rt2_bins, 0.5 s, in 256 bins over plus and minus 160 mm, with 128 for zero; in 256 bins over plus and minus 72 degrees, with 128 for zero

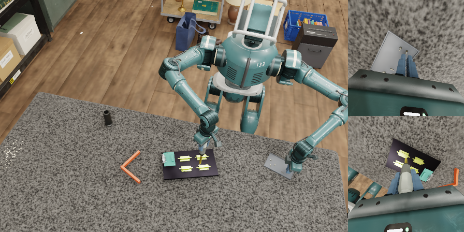R 524 -131 215, 0 0 -100, 83 -56 0, 27. L 444 319 35, 0 0 -100, 100 2 0, 5. Base. Camera 1270 -137 1359, -61 -12 -79, -23 97 3

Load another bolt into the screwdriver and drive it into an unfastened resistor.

0 127 128 123 128 128 128 255 128 127 122 127 128 125 237 128 128 128
